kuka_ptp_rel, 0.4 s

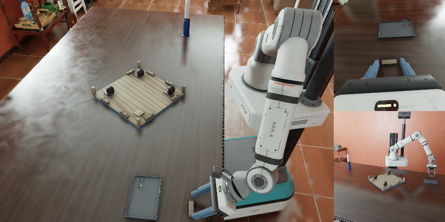R joints -64 51 98 -72 46 136, 458 467 34, 69 -15 -71, -21 -98 0, 60. Torso joints 455. Base. Camera 612 829 776, -13 -72 -68, -99 17 0

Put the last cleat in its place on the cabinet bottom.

PTP_REL {A1 0.12, A2 1.67, A3 -0.23, A4 -1.82, A5 -0.71, A6 1.83}
